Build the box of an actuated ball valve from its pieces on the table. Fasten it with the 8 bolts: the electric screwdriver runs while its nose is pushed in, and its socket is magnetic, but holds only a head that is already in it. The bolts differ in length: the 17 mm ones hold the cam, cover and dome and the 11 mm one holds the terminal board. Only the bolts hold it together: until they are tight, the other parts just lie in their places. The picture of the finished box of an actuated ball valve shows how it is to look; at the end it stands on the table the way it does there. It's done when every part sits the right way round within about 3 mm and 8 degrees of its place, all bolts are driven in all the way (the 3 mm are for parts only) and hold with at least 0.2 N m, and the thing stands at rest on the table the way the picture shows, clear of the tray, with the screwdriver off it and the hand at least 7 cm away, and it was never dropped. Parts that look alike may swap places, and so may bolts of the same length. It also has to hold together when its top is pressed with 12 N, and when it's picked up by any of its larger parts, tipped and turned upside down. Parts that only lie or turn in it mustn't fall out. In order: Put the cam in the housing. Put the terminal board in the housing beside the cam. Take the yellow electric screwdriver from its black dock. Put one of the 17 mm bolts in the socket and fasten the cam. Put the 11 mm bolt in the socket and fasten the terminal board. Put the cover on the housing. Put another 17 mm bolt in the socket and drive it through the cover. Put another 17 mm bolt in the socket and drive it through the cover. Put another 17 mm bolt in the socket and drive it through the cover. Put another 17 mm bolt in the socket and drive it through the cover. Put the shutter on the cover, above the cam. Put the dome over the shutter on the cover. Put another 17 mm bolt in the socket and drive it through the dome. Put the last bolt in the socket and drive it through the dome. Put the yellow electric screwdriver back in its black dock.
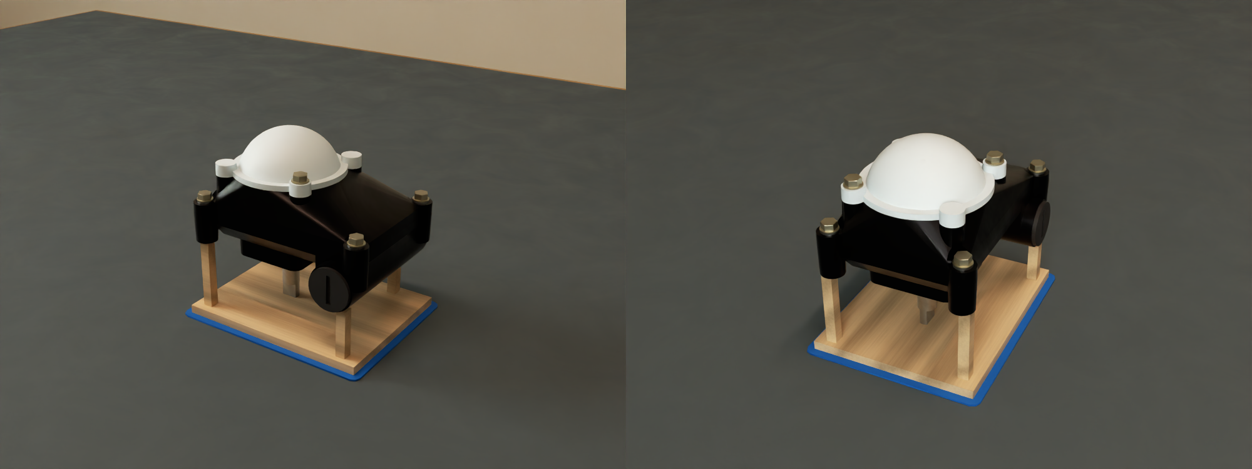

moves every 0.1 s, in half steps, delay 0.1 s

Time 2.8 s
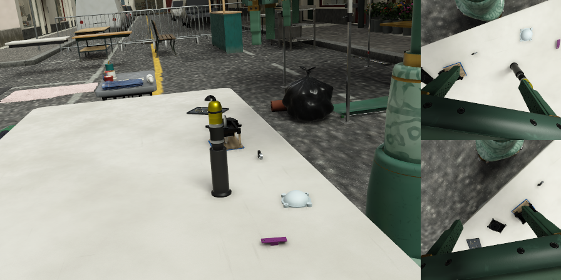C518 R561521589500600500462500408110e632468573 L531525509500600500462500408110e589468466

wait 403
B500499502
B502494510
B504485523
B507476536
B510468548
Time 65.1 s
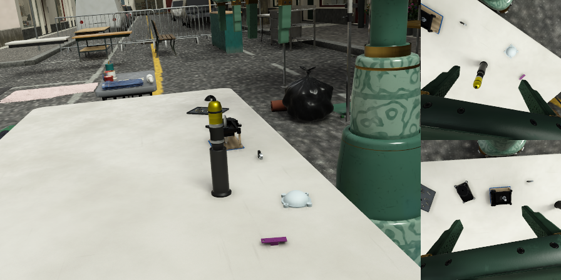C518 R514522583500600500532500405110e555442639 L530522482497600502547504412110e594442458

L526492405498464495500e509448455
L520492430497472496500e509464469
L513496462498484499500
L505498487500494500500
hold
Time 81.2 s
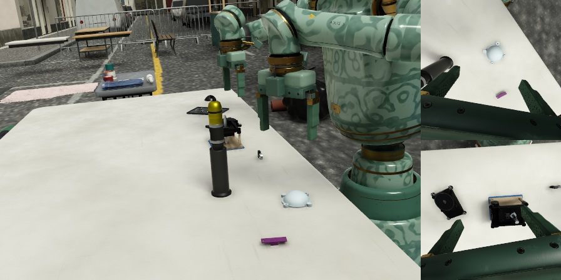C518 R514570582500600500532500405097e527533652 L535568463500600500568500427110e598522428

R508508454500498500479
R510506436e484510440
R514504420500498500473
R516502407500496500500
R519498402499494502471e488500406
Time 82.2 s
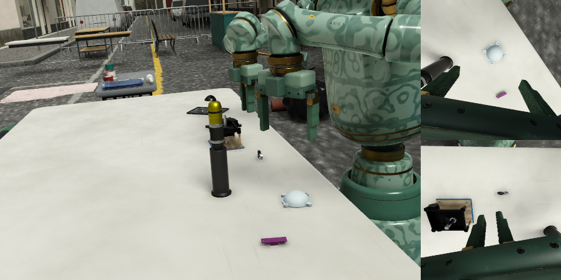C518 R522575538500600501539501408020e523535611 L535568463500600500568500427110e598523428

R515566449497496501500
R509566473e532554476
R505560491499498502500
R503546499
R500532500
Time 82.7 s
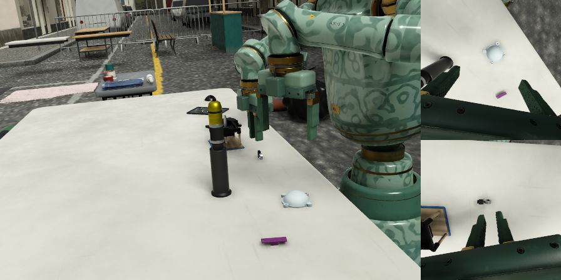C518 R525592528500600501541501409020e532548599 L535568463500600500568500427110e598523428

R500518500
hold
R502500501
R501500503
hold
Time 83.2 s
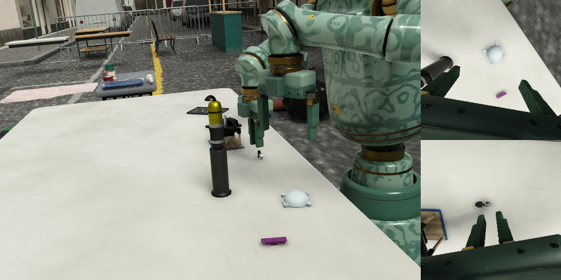C518 R525596528500600500541500409020e533550599 L535568463500600500568500427110e598523428

hold
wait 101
R501500498500494500500
R503502499500486500500
R504504500500474500500
R505504503500464500500
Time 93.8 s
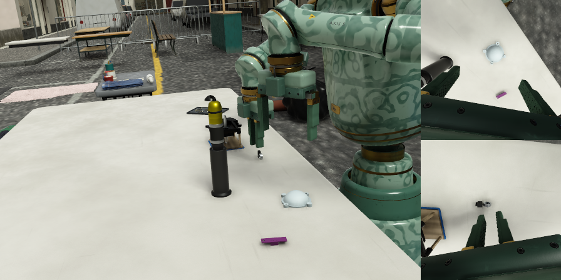C518 R525596528500600500546500411020e534551599 L535568463500600500568500427110e598523428

R508504502500450500500e511516501
R508506502500440500500
R508506502498434499500
R505504503500430500500
R505504503500430500500
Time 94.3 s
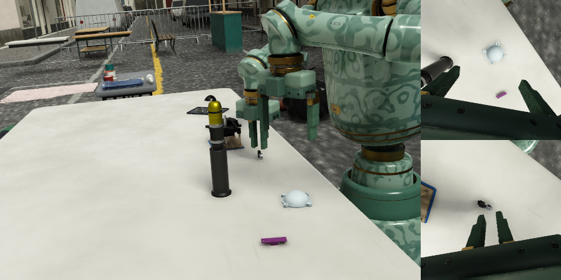C518 R527598528500600500583500444020e536554599 L535568463500600500568500427110e598523428

R506506501500430500500
R506506501500434500500e512514499
R504506500500438500500
R502516501499456502500
R502526501499476502500
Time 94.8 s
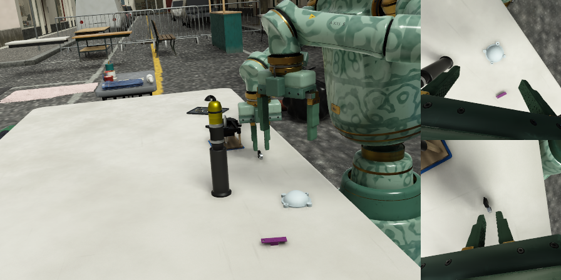C518 R528599528501600500600499505020e538557599 L535568463500600500568500427110e598523428

R501524503500490500500
R499520502
R497514501
R500510500
R501506498
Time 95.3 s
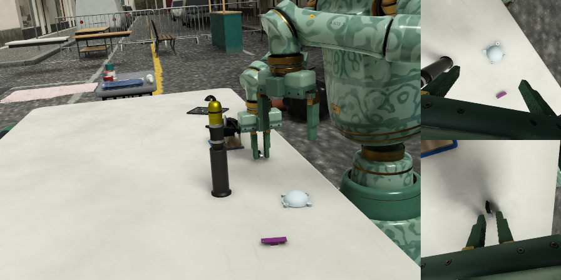C518 R528605529500600500599500516020e540560600 L535568463500600500568500427110e598523428

R501506498500500500494
hold
R502500501500500500495
hold
R499498502500500500497
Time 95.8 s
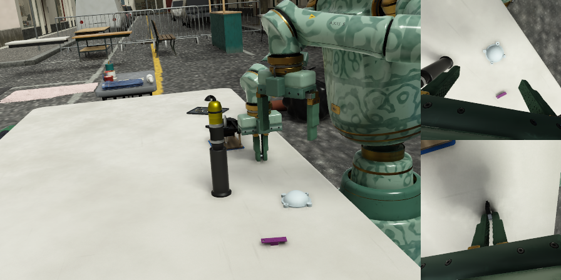C518 R528607528500600500599500516008e541560599 L535568463500600500568500427110e598523428

hold
R500500500
hold
hold
hold
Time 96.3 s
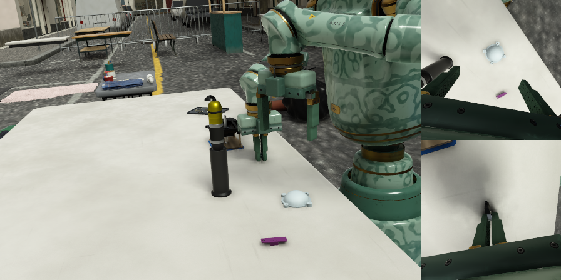C518 R528607529500600500599500516006e541560599 L535568463500600500568500427110e598523428

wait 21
R502498501 L501498503
R503494499 L499498511
R501488498 L495498522504502502493
R500482500498498499500 L492496538506506501500
R501476503496494500500 L488494554508510502488
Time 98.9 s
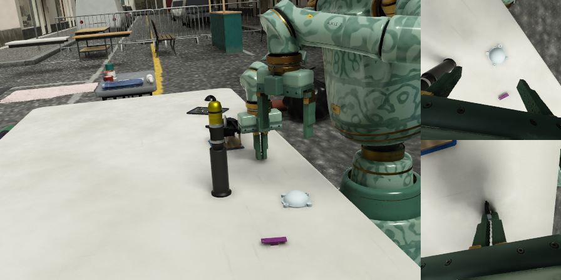C518 R528605528500600500599500516006e540560599 L535568466500600502567502426103e597523428

R501464507493484501500 L480490573514512503500
R500454509487472500500 L475484584518516505486
R496450516480460499500e491504540 L474482590521520506500
R493448523477454502500 L475482593523522507484
R492448529473450504500 L478484592525522508500
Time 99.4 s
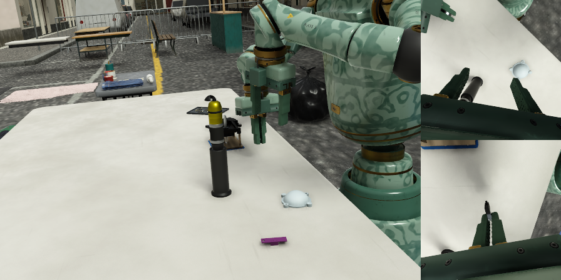C518 R528594531502599487591504540006e537559606 L528565488497598518555516418064e585527433

R490450533472448506500 L478484592527522509482
R491454536472446510500e509520556 L474482590526524511500e460536534
R488456537470448514500 L472482589527524514488
R488456537469448516500 L475484588528522516500
R489458535470448518500e520522544 L478488587528522516500
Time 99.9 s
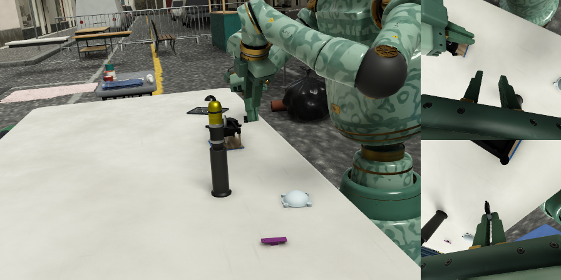C518 R524580541505592462560528575006e538563621 L521560513495591542533541415031e573536441

R487462534468450522500 L479490588527524518500
R487466534468450524500 L479492586528522521500e479556550
R488468532468452527500 L480498579528520521500
R489474526470458527500e535528516 L483508568524516519500
R493482514473464527500 L489516557518512514500
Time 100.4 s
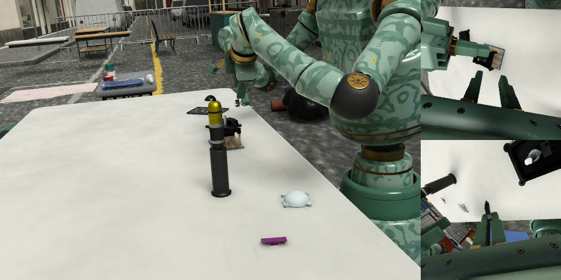C518 R521570550509579439512560579006e545569632 L515559536491576564507565424031e566549454

R495492504478474520500 L495520545512508511500
R498502495486484513500 L496520529
R500506491494492508500 L498514517
R502506492 L499508511500500500500e498512513
R503504495 L499506506
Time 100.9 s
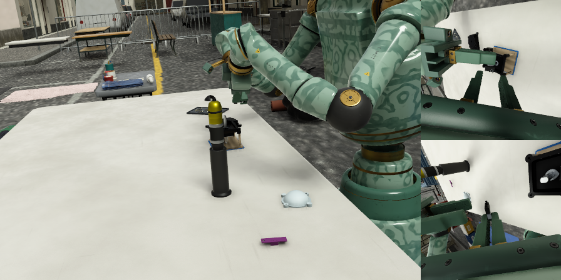C518 R520570550510571430489571570006e552575631 L514563545490570570498570429031e566557462

R501502498 L499502502
hold
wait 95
L501502503
L499506506
L498512513
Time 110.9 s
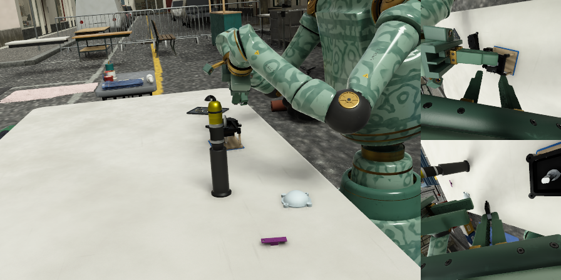C518 R520570550510571430489570570006e552575631 L513564545490571570499570429031e566558463

L496516516
L496516516
L497510514
L500506509
L502504505
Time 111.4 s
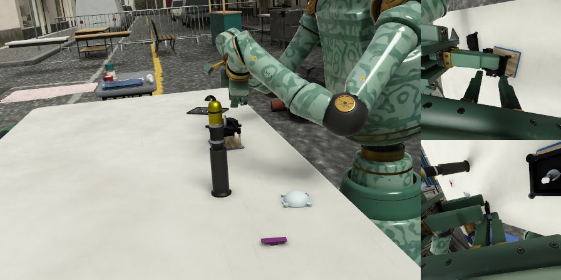C518 R520570550510571430489570570006e552575631 L512568549490571570499570429031e565561467

L503502504
L501502503
hold
hold
L502500501499500502469
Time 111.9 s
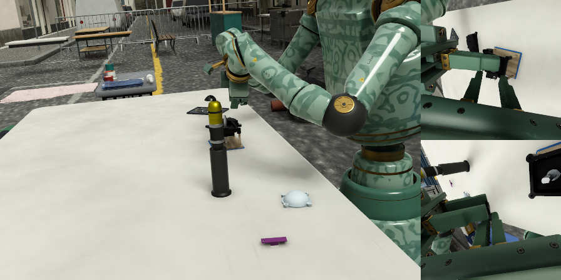C518 R520570550510571430489570570006e552575631 L512569550490571570499570429031e565561467

hold
hold
hold
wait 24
R500500500500500500514
R500500500500500500508
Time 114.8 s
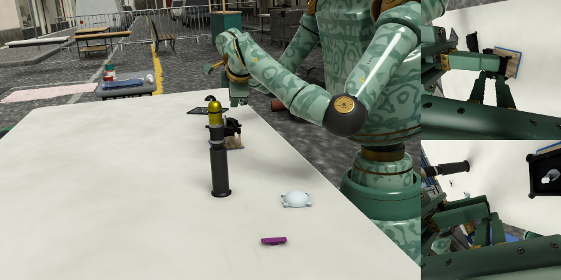C518 R520570550510571430489570570006e552575631 L512569550490571570498570429019e566561467

L500498500
R503498499
hold
R501496503 L500500500
R499496506 L501502498
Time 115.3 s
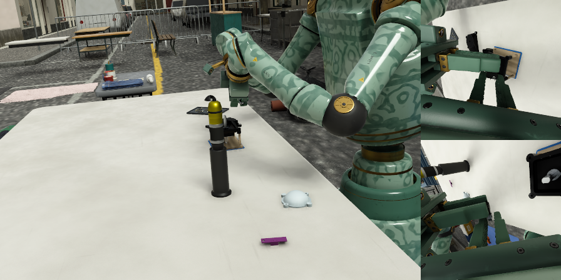C518 R520570549510571430489570570014e552575631 L512569550490571570498570429019e565561467

R500492509 L503504495
R499488511 L502506492
R497484514 L501510489499504502500
R496480521 L501512489495508506500
R496474534504500500500 L499510497485516512500
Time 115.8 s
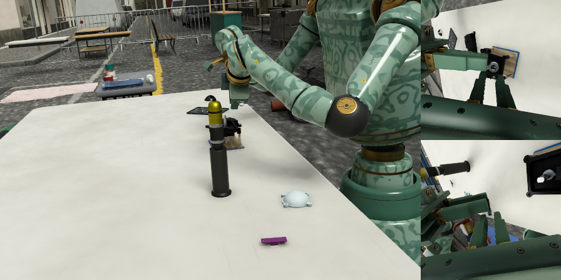C518 R519568552510571430489570570014e550574633 L512570549490571570497570429019e567562467

R493472553513500502500e471464544 L496510507476528521500
R489476575519500503500 L492510520468538527500
R485482591525500504500 L490508529465546529500e449474546
R484488597528498503500 L490506537464550526500
R485492596526498502500 L490504542463550524500
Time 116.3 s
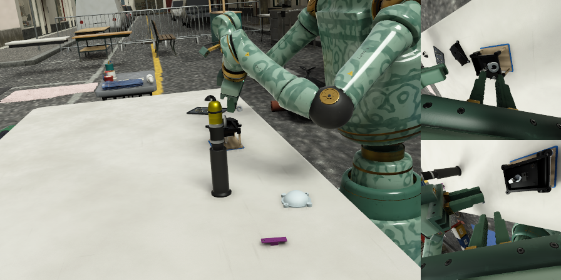C518 R517562569508580440488560579014e543563648 L511574552493584554462548421019e558557473

R484496597526500502500e496446570 L487502543464552522500
R482498601528500503500 L486500545466554518500
R483500599528500503500 L487500543466554514500
R486500598525500504500e516454556 L486502540468554510500e468460580
R486502596523500503500 L491504536470552507500
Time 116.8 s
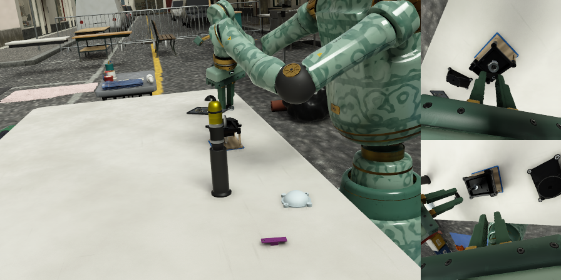C518 R512561596506592462486538591014e543548668 L507575563497597526419513442019e544546491

R485504600524500501500 L491506531472548506500
R482504601523498503500 L494510521477542502500
R481502603523500503500 L497512514482532500500
R482500601523500503500e528460541 L499512506488520501500
R481500598521500504500e529456540 L499512502496510500500
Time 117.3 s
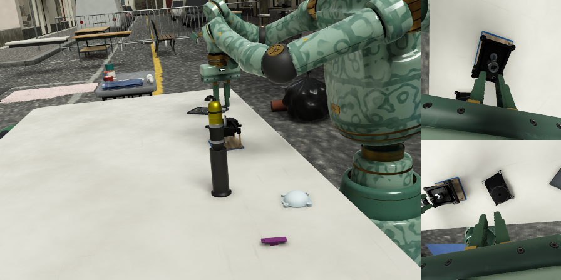C518 R507562623503598483485518597014e550537681 L504577571500600502402501479019e540538509

R480500591517500502500 L501508498
R481496580514500503500
R486496567510500503500
R491498554508500502500
R494498538506500501500
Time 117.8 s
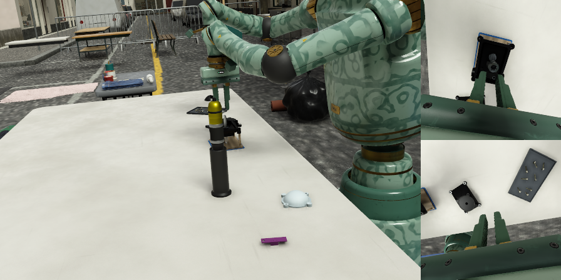C518 R502561647501600497485503599014e557530689 L504579571500600500401500484019e540539510

R498496521
R500498509
hold
hold
hold
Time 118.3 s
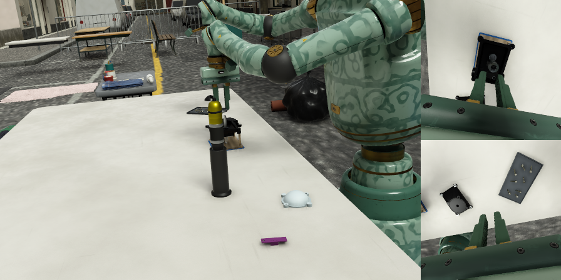C518 R501561653500600500485500599014e558529690 L504579571500600500401500484019e540539510

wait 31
L502502501499500502500
L504506500
L505508498499500502500
L504508497
L501508498
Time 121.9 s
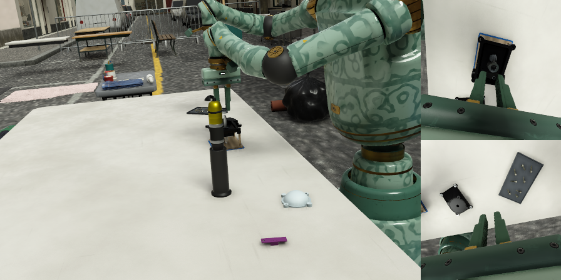C518 R501561653500600500485501599014e558529690 L504580571499600499401499484019e541540510

L500506500
L502502501
L503500499
L503502499
hold
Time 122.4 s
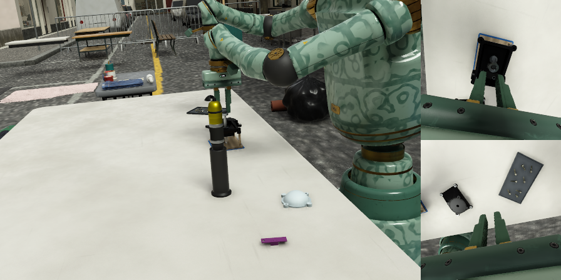C518 R501561653500600500485501599014e558529690 L505582571499600499401499484019e541541510

hold
L498500499
hold
L501500498
L503500499
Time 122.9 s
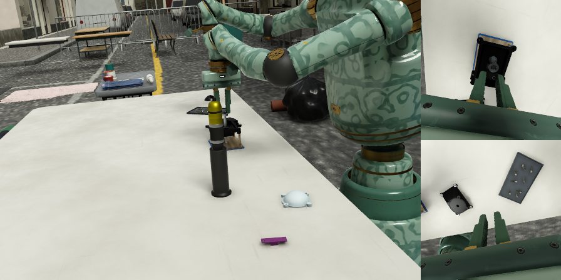C518 R501561653500600500485500599014e558529690 L504582571499600499401499484019e541541510

L503502499
L503504499
L503506499
L503510499e507512504
L503512499
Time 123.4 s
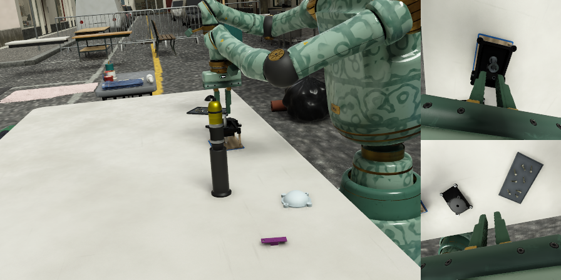C518 R501561653500600500485500599014e558529690 L504583571499600499401499484019e541541509

L503514499
L503514499
L503514499
L503498499500500500500
hold
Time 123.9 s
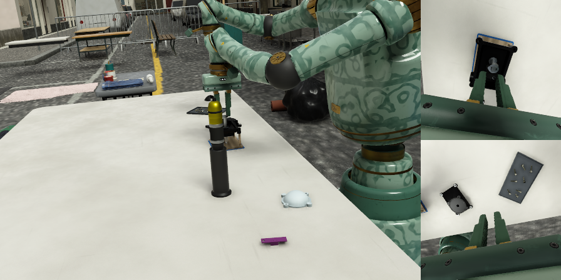C518 R501561653500600500485500599014e558529690 L504584571499600499401498484019e542543510

hold
hold
hold
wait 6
L504502500
L504506500
